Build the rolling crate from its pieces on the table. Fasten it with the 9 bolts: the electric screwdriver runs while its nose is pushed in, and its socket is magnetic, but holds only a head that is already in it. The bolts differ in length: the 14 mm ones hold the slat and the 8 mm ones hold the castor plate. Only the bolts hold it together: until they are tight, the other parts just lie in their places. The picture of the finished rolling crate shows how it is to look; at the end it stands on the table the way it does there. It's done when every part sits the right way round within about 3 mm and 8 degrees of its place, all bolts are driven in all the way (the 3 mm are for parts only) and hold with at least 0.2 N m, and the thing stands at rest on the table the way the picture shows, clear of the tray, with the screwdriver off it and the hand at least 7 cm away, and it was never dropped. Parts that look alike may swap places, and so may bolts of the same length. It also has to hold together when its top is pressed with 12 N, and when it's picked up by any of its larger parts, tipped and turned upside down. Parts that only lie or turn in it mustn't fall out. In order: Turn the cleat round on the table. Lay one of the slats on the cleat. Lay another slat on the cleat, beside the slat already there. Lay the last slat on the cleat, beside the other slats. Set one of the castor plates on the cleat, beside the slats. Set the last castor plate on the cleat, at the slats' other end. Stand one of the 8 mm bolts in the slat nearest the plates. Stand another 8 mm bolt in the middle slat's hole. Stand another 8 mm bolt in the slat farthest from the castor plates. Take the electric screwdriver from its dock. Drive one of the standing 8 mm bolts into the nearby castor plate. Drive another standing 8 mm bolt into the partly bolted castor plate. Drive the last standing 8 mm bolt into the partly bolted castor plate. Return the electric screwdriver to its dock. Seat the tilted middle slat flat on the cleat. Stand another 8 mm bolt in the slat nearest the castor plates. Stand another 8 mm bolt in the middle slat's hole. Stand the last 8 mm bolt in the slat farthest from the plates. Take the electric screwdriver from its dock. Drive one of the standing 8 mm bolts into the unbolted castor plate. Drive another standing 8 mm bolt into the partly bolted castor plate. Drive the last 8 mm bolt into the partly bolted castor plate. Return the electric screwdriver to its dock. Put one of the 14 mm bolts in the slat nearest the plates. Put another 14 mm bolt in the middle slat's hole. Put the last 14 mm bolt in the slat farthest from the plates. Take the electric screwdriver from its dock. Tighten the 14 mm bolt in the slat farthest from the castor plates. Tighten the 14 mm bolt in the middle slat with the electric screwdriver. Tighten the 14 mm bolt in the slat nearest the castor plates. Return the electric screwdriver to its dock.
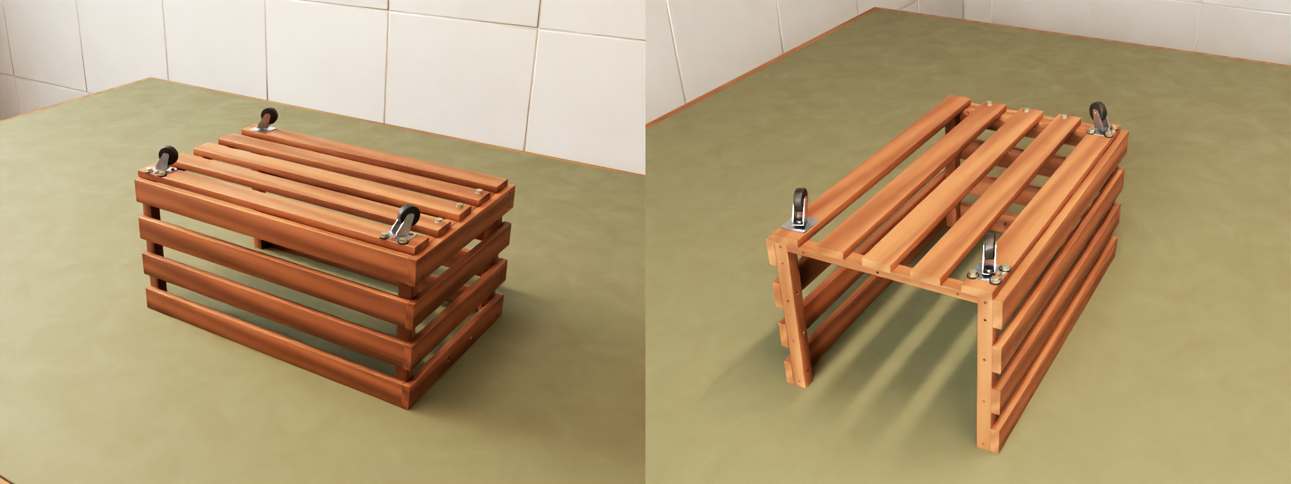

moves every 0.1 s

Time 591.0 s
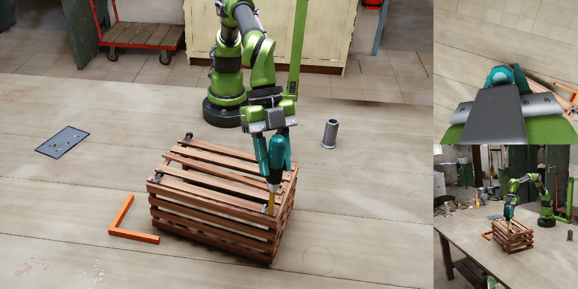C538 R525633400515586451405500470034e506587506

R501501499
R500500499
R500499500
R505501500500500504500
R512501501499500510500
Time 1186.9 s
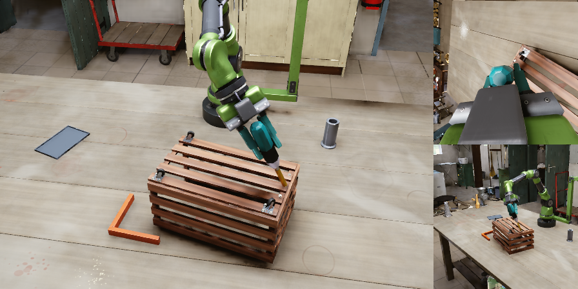C538 R523634417552578465416542466034e494581515

R500493500
R499493500
R500495500
hold
hold
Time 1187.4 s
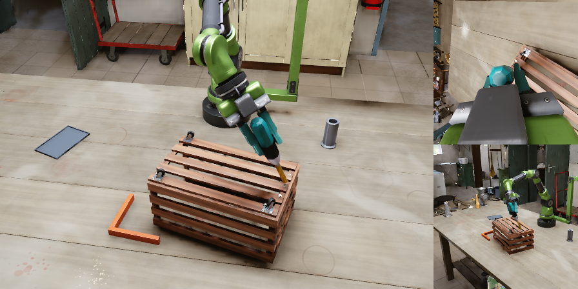C538 R524632417552578466416542467034e495581515

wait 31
R499496500
R498492500
R500489499499500502500
R503488497498501505500
R507490496497501509500
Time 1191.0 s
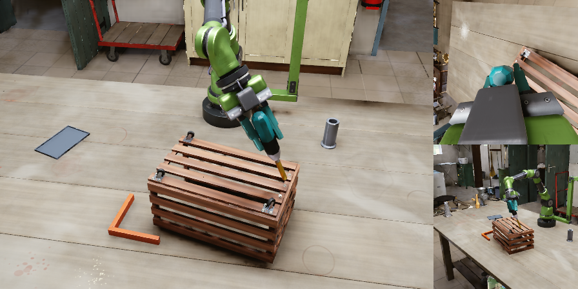C538 R524628417549579464414538467034e496581515

R508491494496501511500
R511493493495501513500
R512495493495501514500
R511496494495501513500
R509498495495502512500
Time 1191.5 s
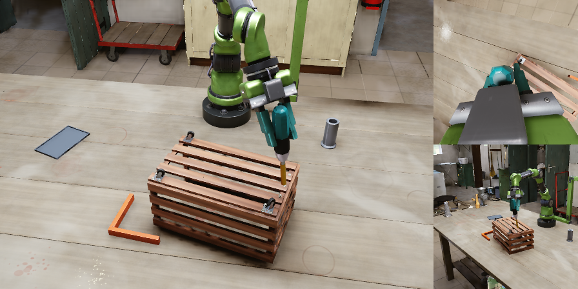C538 R530625413528585456407513466034e504580516

R506502497496501509500
R504505498498500506500
R501506499499500503500
R500506501
R500503501
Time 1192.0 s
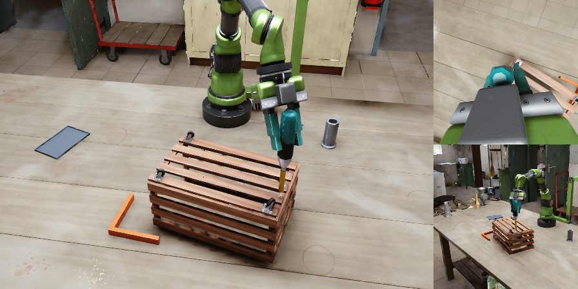C538 R531628412519586452406502467034e506579516

hold
hold
hold
R500500501500500501500
hold
R501499500
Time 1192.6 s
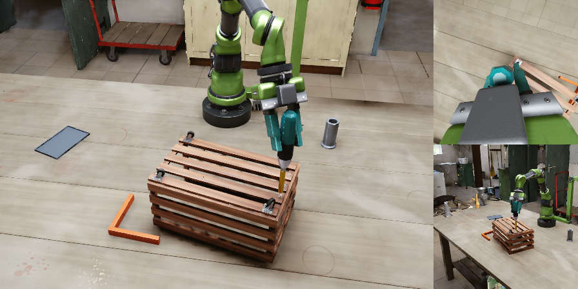C538 R531628412518586452406501467034e507579516

hold
R500499500
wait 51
R500502500
R499504500
R499504500
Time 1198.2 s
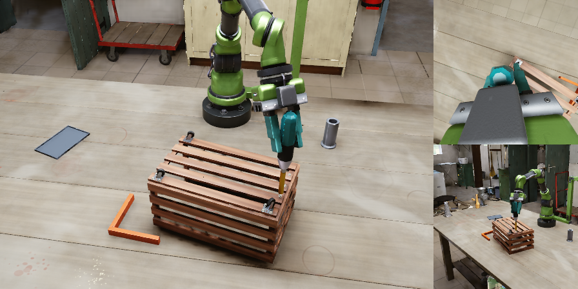C538 R531629412518586452406501467034e507580516

R500503500
R500503500
R500502500
R500502500
R500502501
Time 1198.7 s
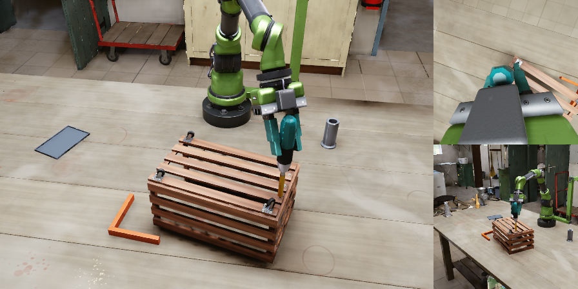C538 R531631412518586452406501467034e507580516

hold
hold
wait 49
R500501500
R500502500
R500504500
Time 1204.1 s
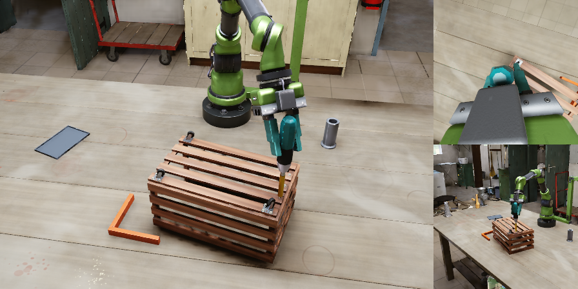C538 R531631412518586452406501466034e506579516

hold
R500504500
hold
R500504500
hold
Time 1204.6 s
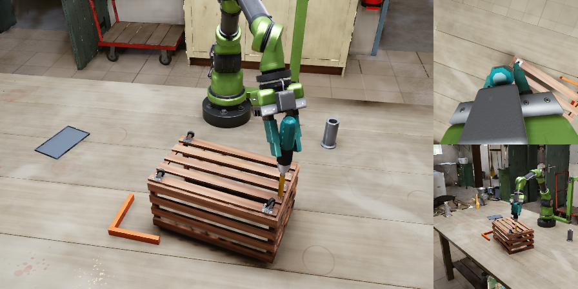C538 R531632413518586452406501466034e506579517

R500505500
hold
hold
hold
hold
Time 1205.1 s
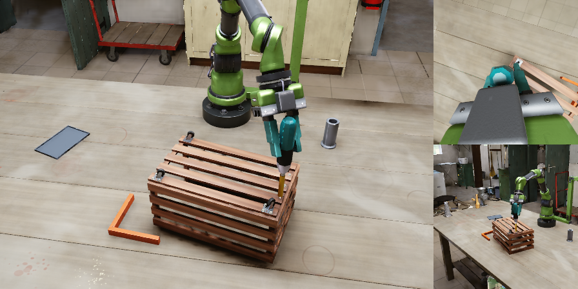C538 R531632413518586452406501466034e506579517

R500505499
hold
hold
hold
hold
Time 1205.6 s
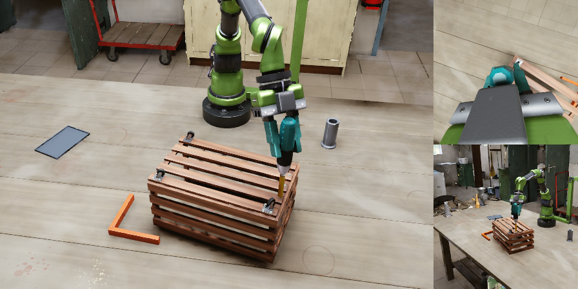C538 R531632412518586452406501466034e506579516

hold
hold
R500505500
hold
hold
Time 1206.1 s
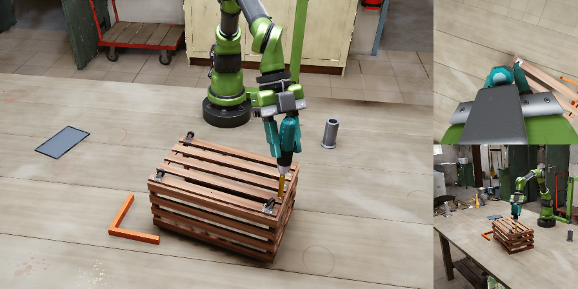C538 R531632413518586452406501466034e506579517

hold
hold
hold
hold
R500505500
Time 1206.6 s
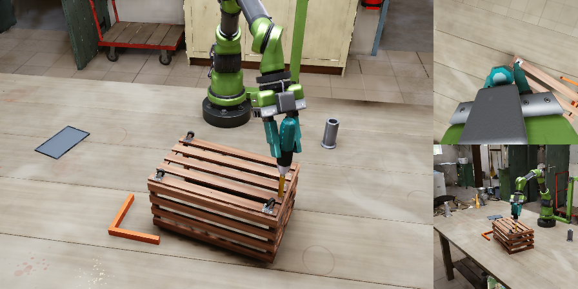C538 R531632413518586452406501466034e506579516

hold
hold
hold
R500505500
hold
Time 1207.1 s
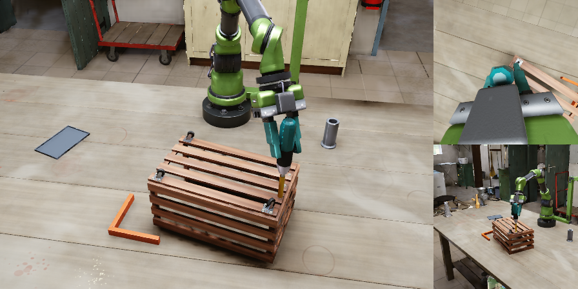C538 R531632413518586452406501466034e506579517

R500505499
hold
R500505500
hold
hold
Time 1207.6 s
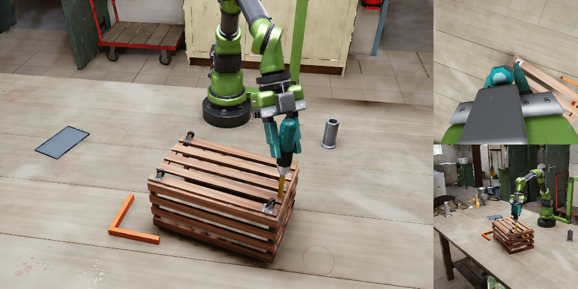C538 R531633413518586452406501466034e506579517

hold
R500506500
hold
hold
hold
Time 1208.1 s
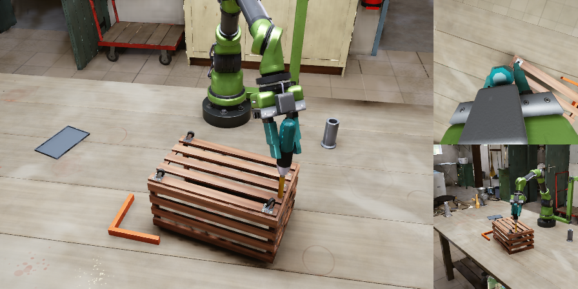C538 R531633413518586452406501466034e506579517

hold
hold
hold
hold
hold
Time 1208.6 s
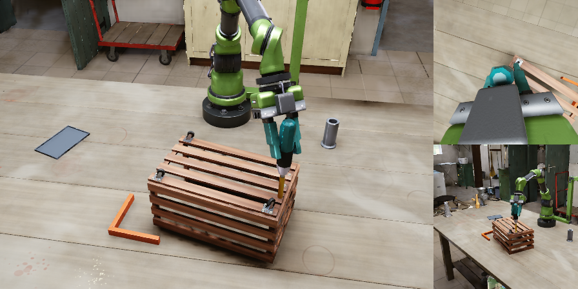C538 R531633413518586452406501466034e506579517

hold
hold
hold
R500505499
hold
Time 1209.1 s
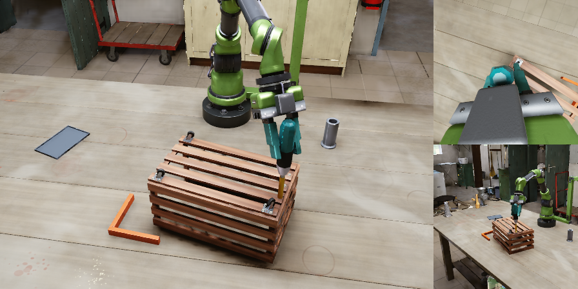C538 R531633413518586452406501466034e506579516

R500505500
hold
R500506500
hold
hold
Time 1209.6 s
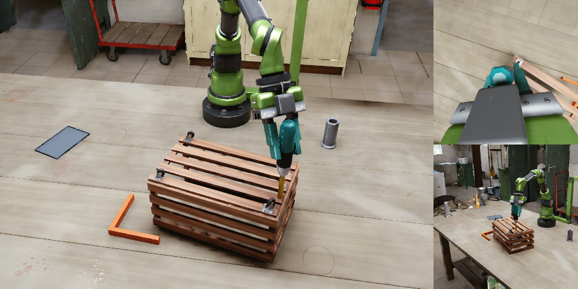C538 R531633413518586452406501466034e506579517

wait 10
R500504500
R501501500
R501499500
R501498500
R498499499501500497500
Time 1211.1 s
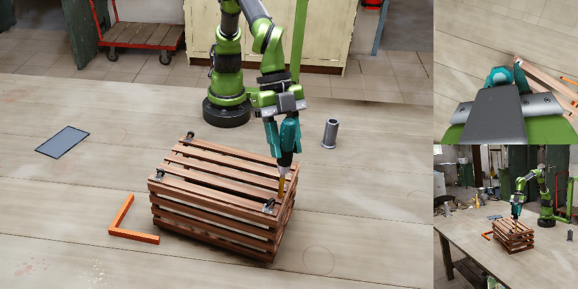C538 R531632412518586452406501466034e507579516

R492499497503500492500
R487500496505500488500
R486501496505500486500
R486502496506501486500
R486503495506501485500
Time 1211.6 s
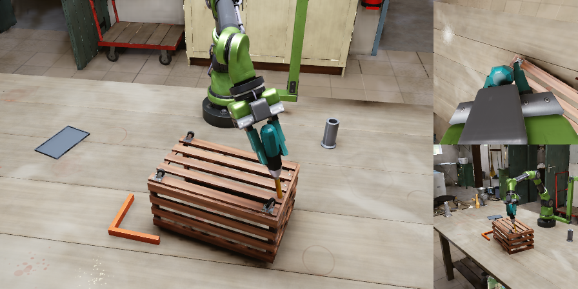C538 R524633410538583460409527468034e499582511

R487503495506500486500
R490502496505500489500
R494501498503500493500
R497498499501500496500
R499495500
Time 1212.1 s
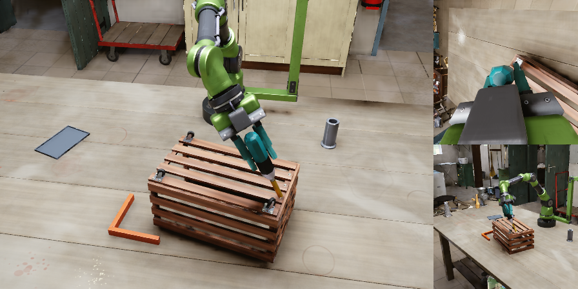C538 R520634408551579465414542470034e493587506

R500493500
R500494499
hold
hold
hold
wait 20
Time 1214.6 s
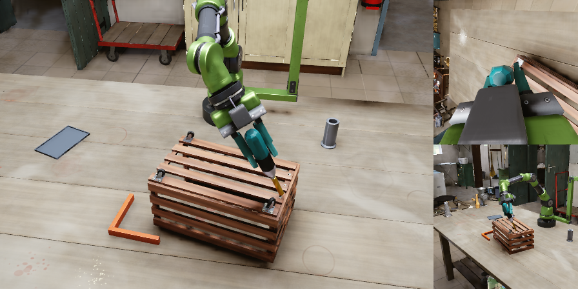C538 R520632408551579465414542470034e493587506

R499496500
R498492500
R501489504499498501500
R507488511498495502500
R514488521498493503500
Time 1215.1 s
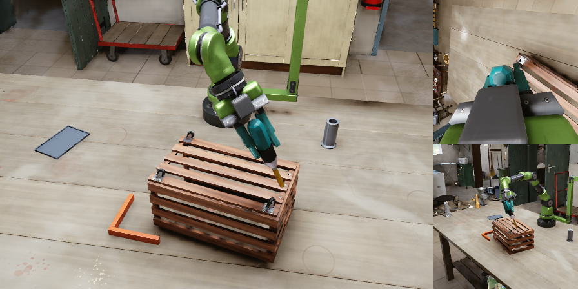C538 R522628411551579466415539466034e494586508

R520490529497491504500
R525492537496490505500
R528495543497490505500
R529497545497489504500
R528498544497489504500
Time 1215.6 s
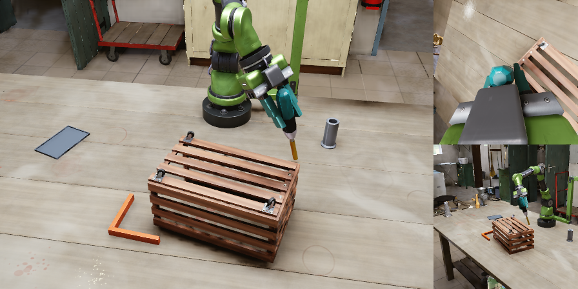C538 R536625434550581470420529447034e499575526

R528498544497490504500
R530499545497490504500
R531501545497490504500
R531502544498490504500
R530503544498490503500
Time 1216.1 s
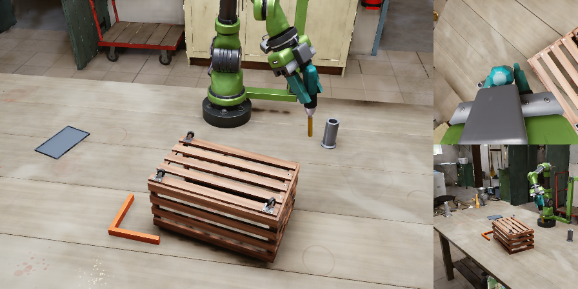C538 R553626459549584474430519431034e505570547

R529504545497490503500
R528504545497490503500
R528503544497490503500
R529505544497490504500
R529507544497490504500
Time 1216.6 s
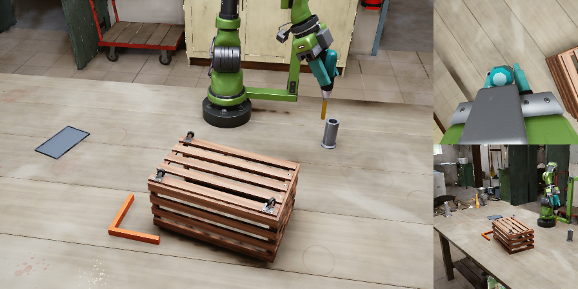C538 R568629484547585478444510418034e508570565

R528508543497490503500
R528509543497489503500e501505522
R526512542497488503500
R525516539497488503500
R519520529498490502500
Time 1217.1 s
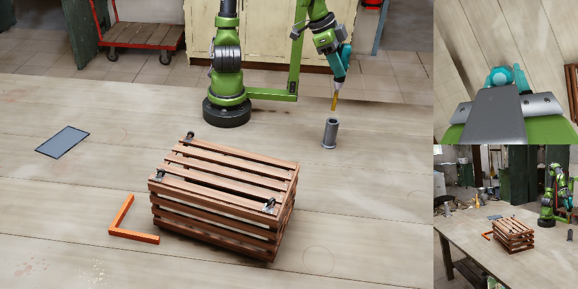C538 R583636507547587483463501407034e507573576

R511523517498494501500
R505521507499497500500
R502517503
R500510501
hold
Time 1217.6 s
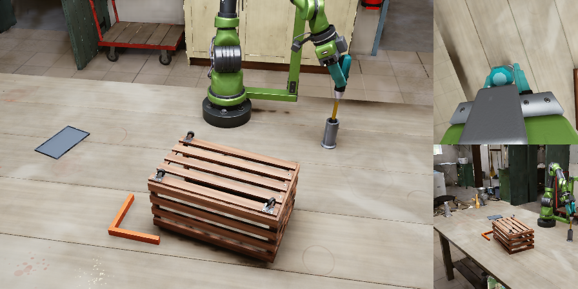C538 R585646510547587484467500406034e507572573

hold
hold
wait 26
R500500500
R500503500
R499508501
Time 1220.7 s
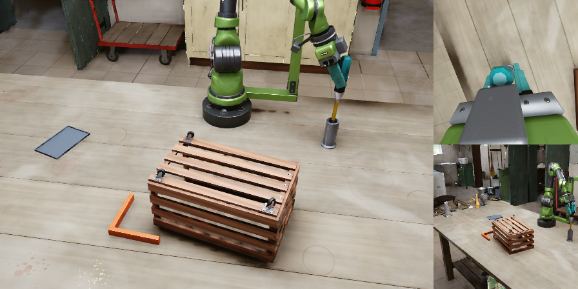C538 R585647510547587484467500406034e507572573

R499513501
R500516500
R499520500
R499523500
R499525501
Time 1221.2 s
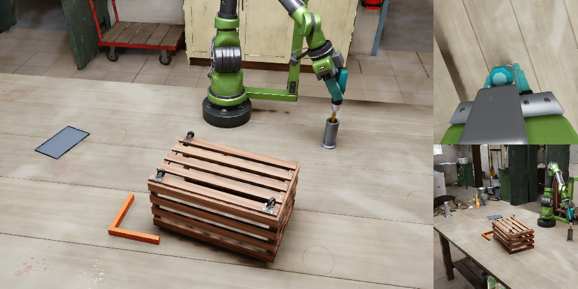C538 R584658510547587484467500406034e507571567

R499524502
R500521501
R500517500
R499514500
R500510500
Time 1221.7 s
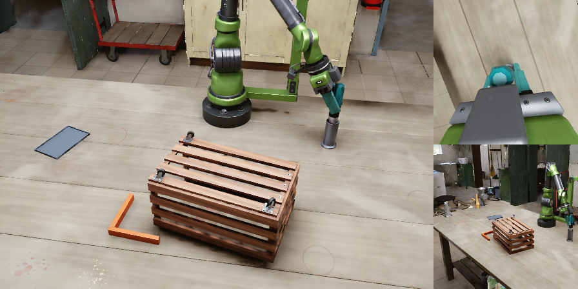C538 R584668510548586484467500406034e509570557

R500505500
R500504501501500501518
hold
hold
hold
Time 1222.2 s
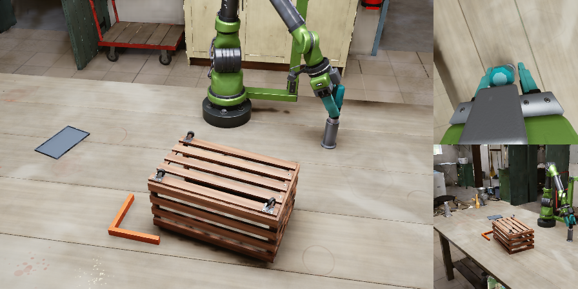C538 R584670511547587484467501406052e509570554

hold
hold
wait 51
R499498500
R496493501
R493487502
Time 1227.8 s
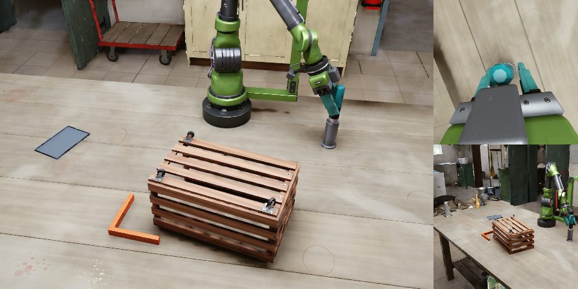C538 R583668511547587484467501406052e509570557

R491480504
R491473504e497506542
R493466503
R495464502
R498470501
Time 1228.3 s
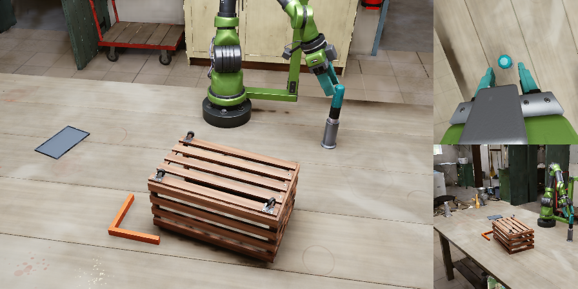C538 R579651512547587484467500406052e506573577

R499477500
R500484500
R501491499
hold
R500499500
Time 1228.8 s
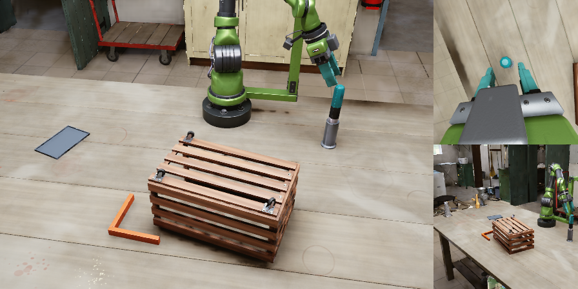C538 R579645512546587484466501406052e506574580

hold
hold
hold
hold
hold
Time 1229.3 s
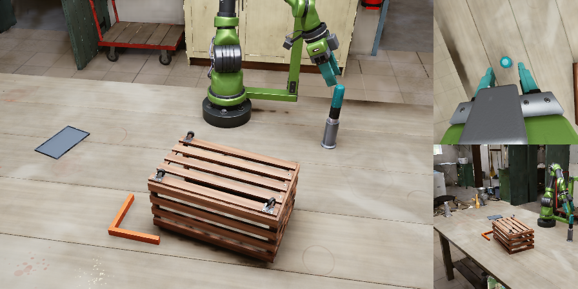C538 R579645512546587484466501406052e506574580

hold
hold
hold
hold
hold
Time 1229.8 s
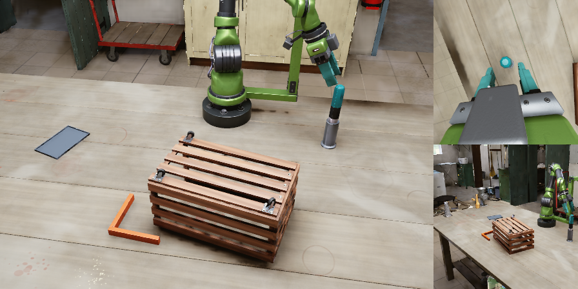C538 R579645512546587484466501406052e506574580

done
